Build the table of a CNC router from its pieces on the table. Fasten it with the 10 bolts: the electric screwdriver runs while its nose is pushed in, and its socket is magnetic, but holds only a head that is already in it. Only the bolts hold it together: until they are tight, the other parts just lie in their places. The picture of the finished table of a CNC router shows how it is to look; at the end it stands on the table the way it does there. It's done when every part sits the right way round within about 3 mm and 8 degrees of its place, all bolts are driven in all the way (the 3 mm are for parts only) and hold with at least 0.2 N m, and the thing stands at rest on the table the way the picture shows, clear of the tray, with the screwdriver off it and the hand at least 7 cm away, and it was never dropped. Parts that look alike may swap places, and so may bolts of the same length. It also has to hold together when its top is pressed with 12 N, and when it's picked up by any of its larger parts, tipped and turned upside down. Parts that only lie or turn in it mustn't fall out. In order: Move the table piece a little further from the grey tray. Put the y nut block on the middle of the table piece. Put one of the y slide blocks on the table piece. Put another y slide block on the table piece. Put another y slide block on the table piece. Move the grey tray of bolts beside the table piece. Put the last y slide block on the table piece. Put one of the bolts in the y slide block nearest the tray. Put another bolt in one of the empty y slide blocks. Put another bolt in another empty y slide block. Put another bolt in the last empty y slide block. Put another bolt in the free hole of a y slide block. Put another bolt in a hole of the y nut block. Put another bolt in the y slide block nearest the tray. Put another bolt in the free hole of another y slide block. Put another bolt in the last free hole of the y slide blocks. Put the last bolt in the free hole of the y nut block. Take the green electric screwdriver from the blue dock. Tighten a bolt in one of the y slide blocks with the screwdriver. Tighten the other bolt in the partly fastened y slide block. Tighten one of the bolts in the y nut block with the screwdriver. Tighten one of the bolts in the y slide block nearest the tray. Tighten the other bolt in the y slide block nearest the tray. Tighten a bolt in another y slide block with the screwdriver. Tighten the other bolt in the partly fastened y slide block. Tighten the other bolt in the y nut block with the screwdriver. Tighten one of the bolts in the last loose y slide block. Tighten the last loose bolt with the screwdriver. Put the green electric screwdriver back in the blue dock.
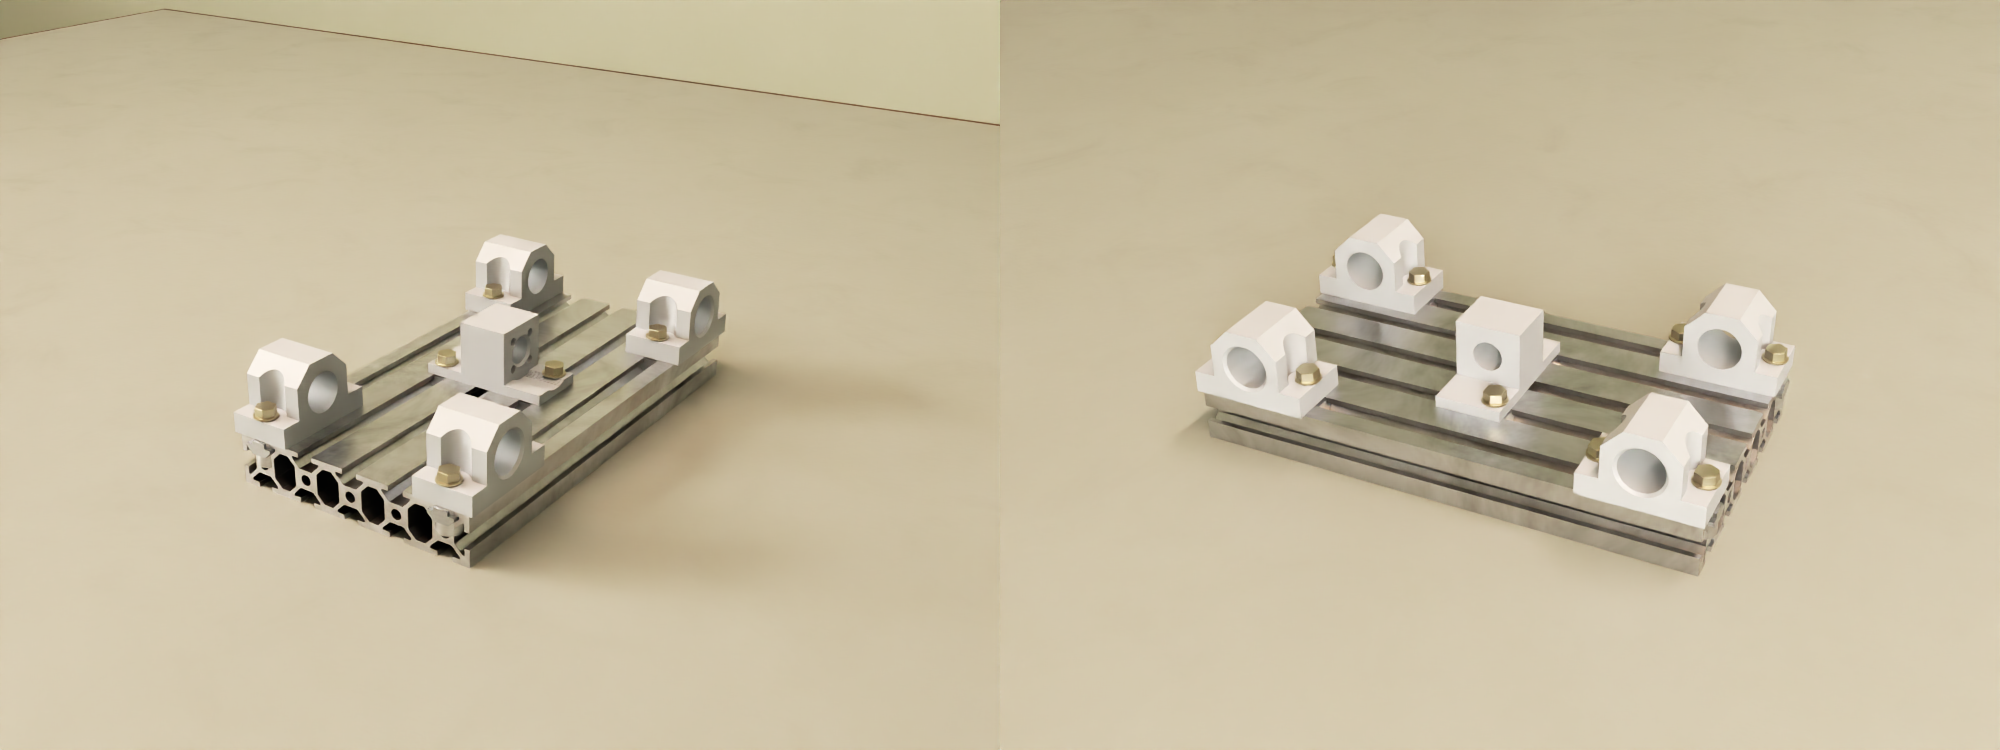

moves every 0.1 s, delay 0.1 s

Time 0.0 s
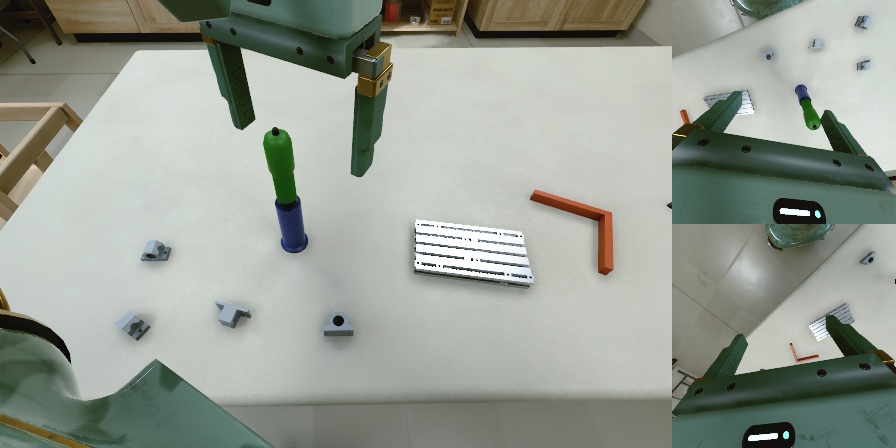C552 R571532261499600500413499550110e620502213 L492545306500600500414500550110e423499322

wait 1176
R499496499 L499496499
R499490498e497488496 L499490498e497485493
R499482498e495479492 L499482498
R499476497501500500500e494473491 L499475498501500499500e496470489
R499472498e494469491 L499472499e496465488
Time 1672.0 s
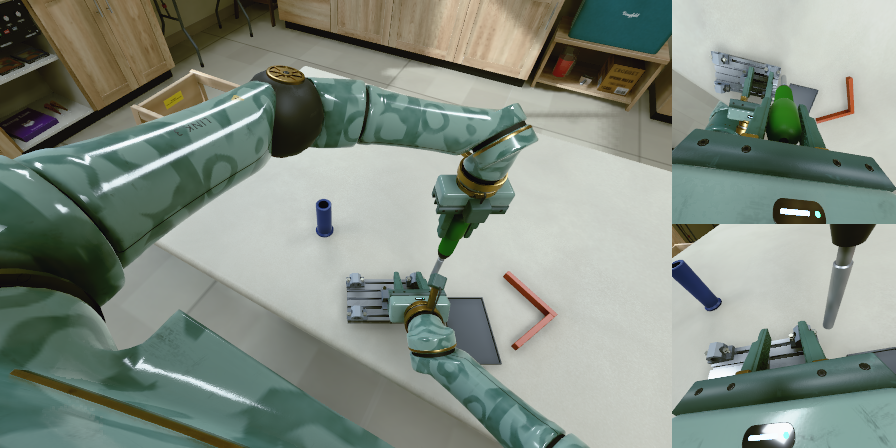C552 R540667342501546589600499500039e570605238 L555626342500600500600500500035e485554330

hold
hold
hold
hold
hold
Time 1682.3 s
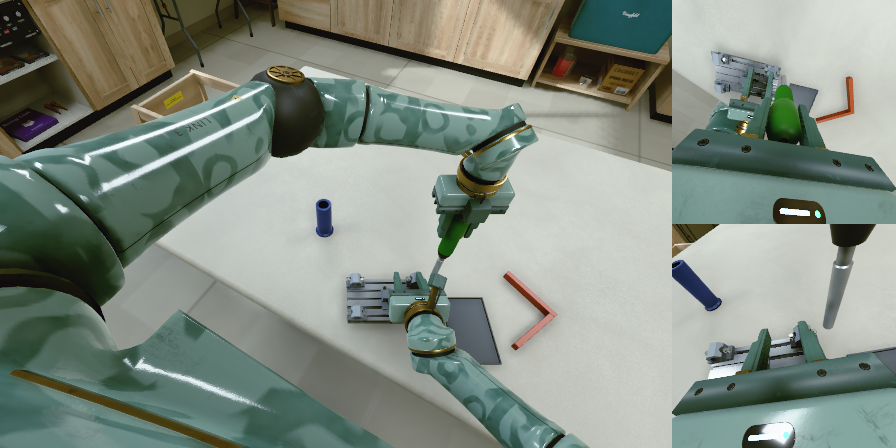C552 R540667342501546589600499500039e570605238 L555626342500600500600500500035e485554330

hold
R500501499
R500499499
R500498499
hold
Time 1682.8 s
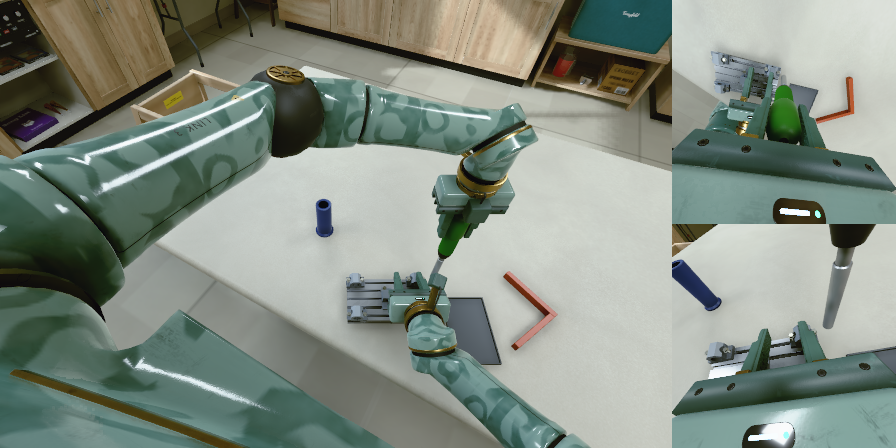C552 R540666342501547589600499500039e570605238 L555626342500600500600500500035e485554330

hold
hold
hold
R500499500
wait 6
L500493499
L499486499
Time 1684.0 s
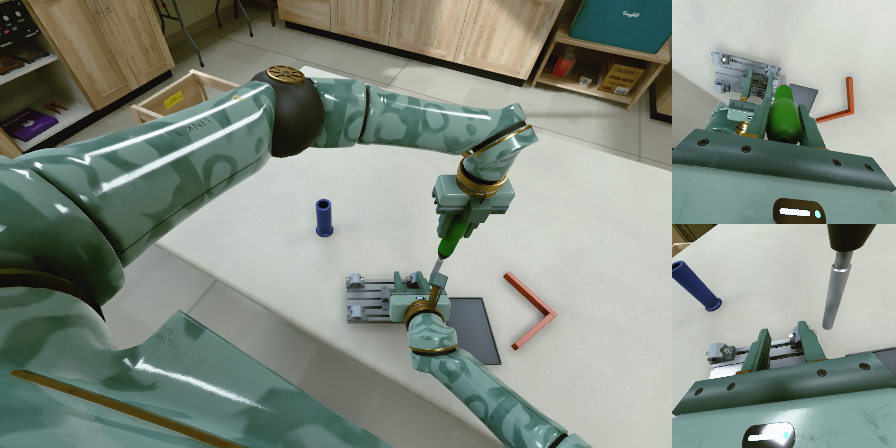C552 R540666342501547588600499500039e571605238 L555626342500600500600500500035e485554330

L499479499
L499477500
L491482506
L479490513
L477505514
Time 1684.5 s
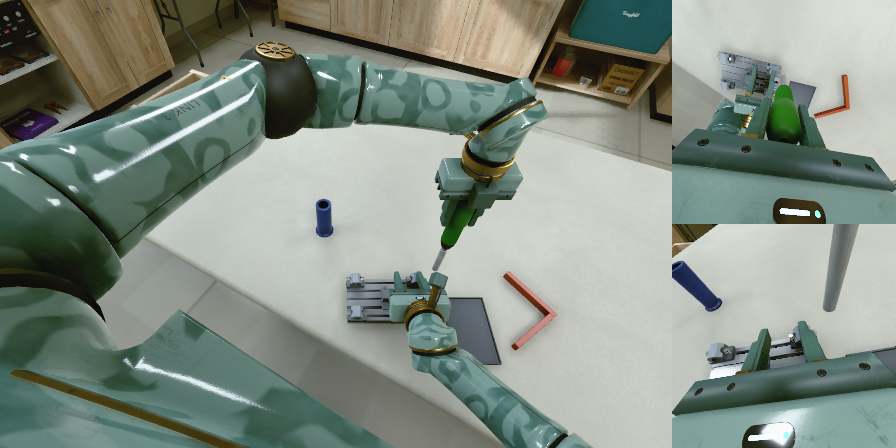C552 R540666342501547588600500500039e571605238 L552616344500600500600500500035e479548334

L483520510
L492526504501500500500
L498525501
L500521499
L499516500
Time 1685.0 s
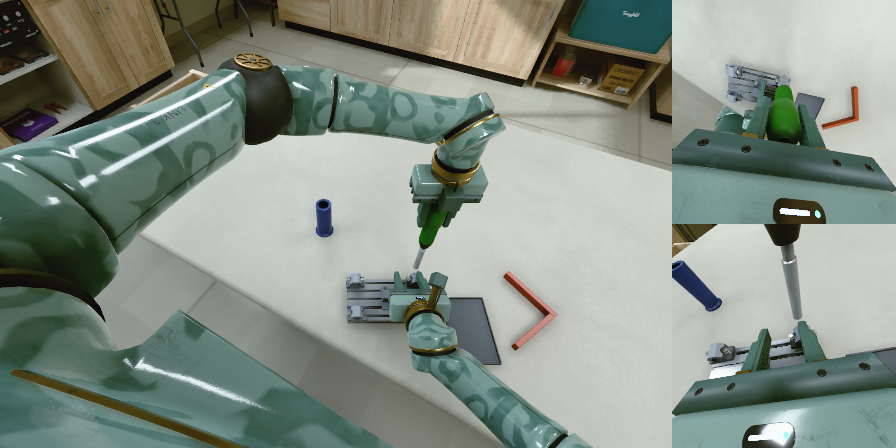C552 R540664344500547588600499500039e571603240 L546624350500600501600500500035e476552336

L499513500
L500511499
L500507498
hold
L500498498
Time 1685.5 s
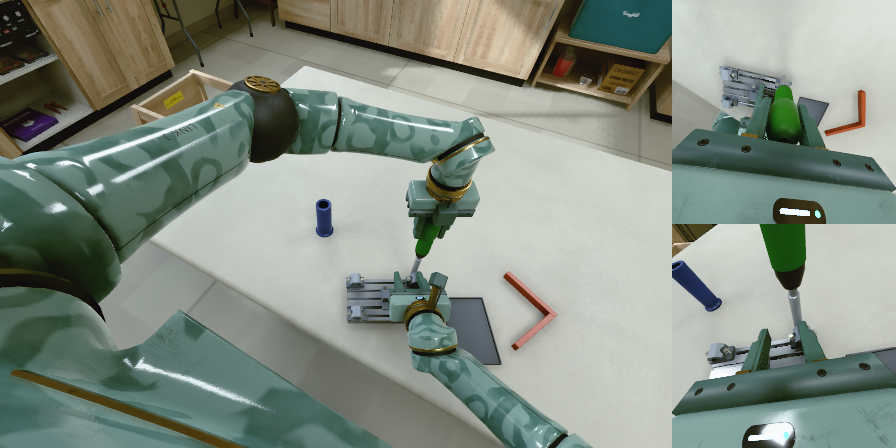C552 R540664345500547588600499500039e571603240 L545632350500600501600500500035e477556335

hold
L500498498
L500498497
hold
hold
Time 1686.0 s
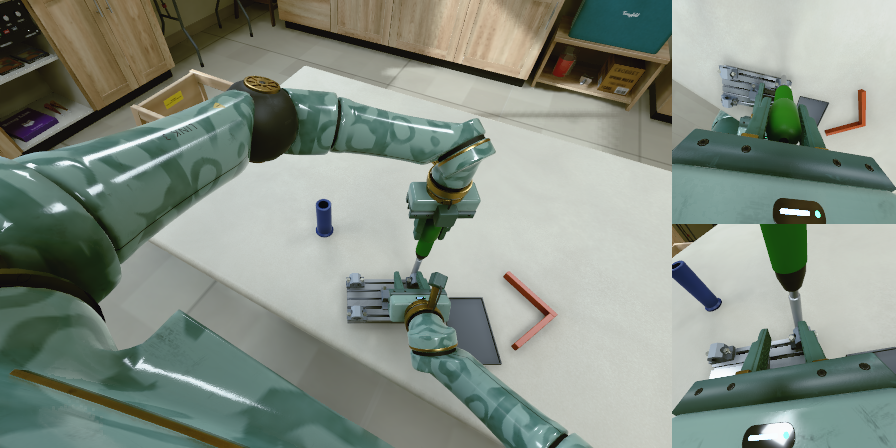C552 R540664345500547588600499500039e571603240 L546632349500600501600500500035e477556335

L500498501
L500498502
hold
L500498500
hold
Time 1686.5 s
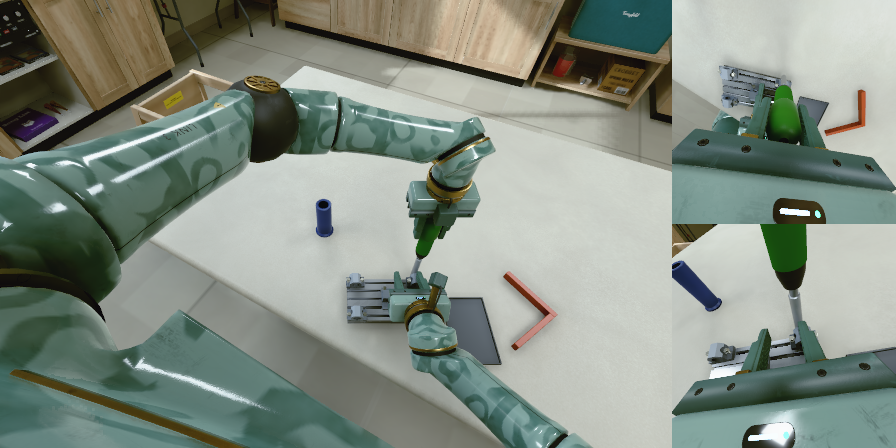C552 R540664345500547588600499500039e571603240 L546632350500600501600500500035e477556335

hold
hold
hold
hold
hold
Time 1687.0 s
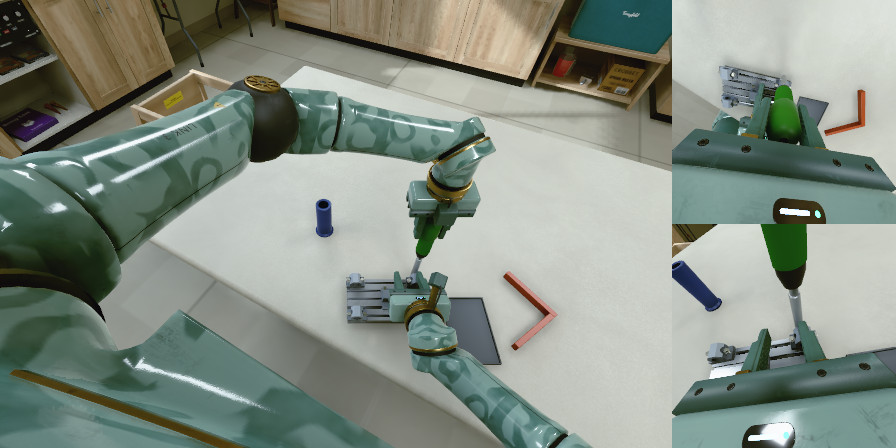C552 R540664345500547588600499500039e571603240 L546632350500600501600500500035e477556335

hold
hold
hold
hold
hold
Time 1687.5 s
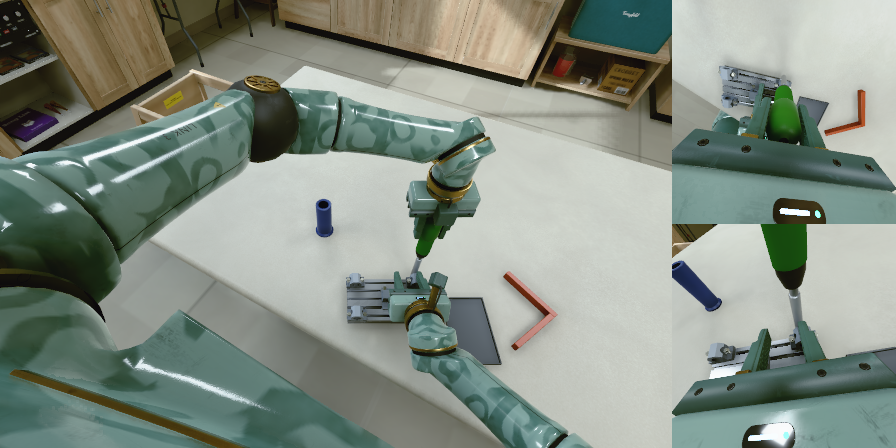C552 R540666342501547588600499500039e571605238 L546634347500600501600500500035e477558332

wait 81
R499501499
hold
R500501500
R500501500
hold
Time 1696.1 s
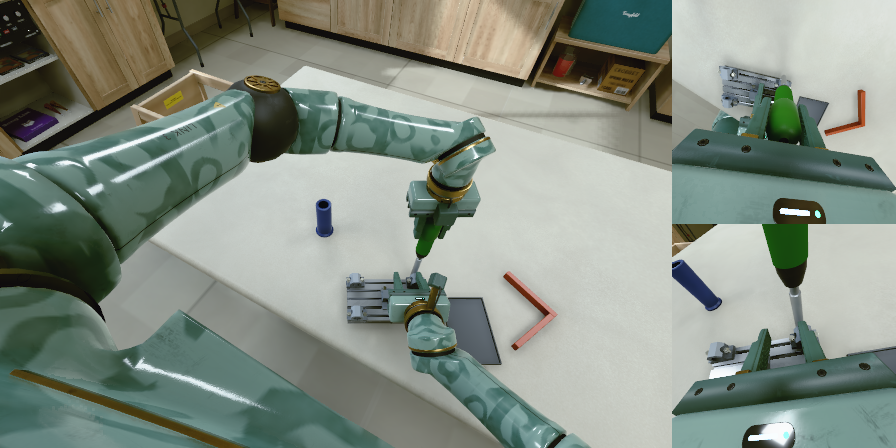C552 R540666342501546589600499500039e570605238 L546634347500600501600500500035e477558332

hold
hold
hold
hold
hold
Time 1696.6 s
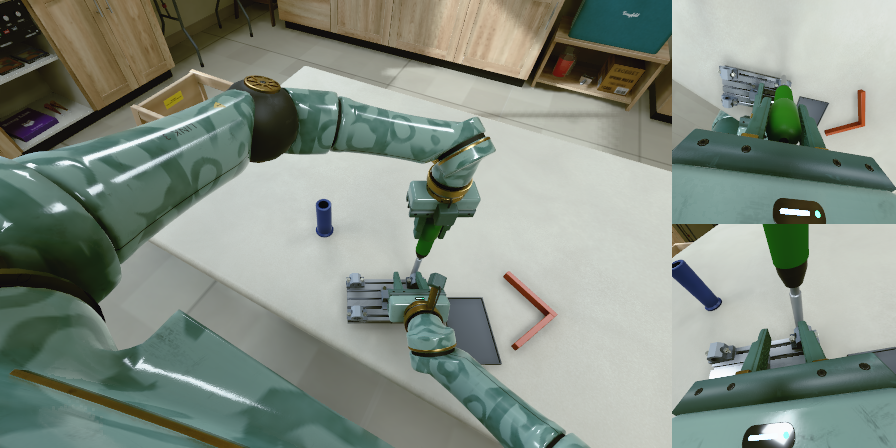C552 R540667342501546589600499500039e570605238 L546634347500600501600500500035e477558332

hold
hold
hold
hold
hold
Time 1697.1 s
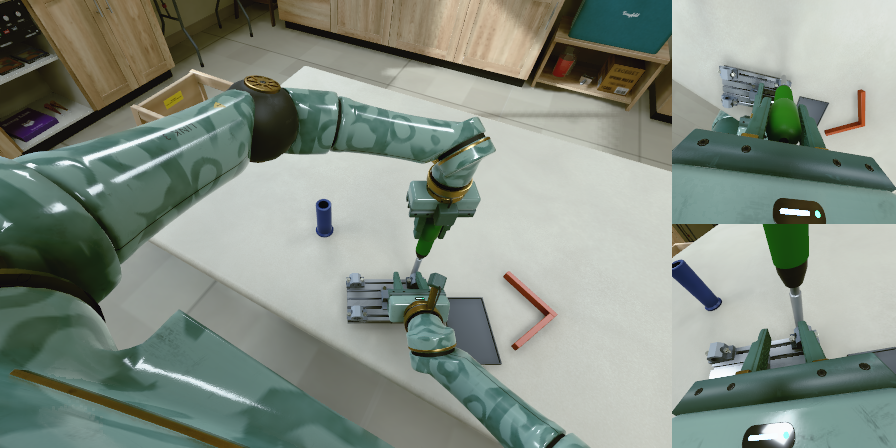C552 R540667342501546589600499500039e570605238 L546634347500600501600500500035e477558332

hold
hold
hold
hold
hold
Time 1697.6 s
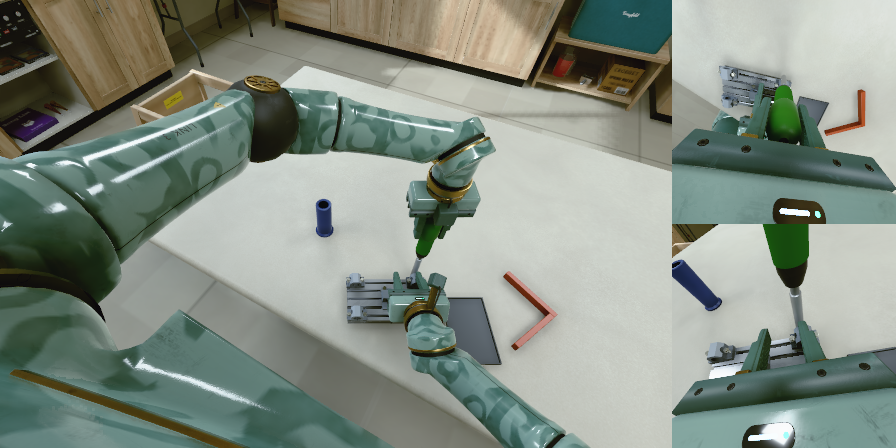C552 R540667342501546589600499500039e570605238 L546634347500600501600500500035e477558332

hold
hold
hold
hold
hold
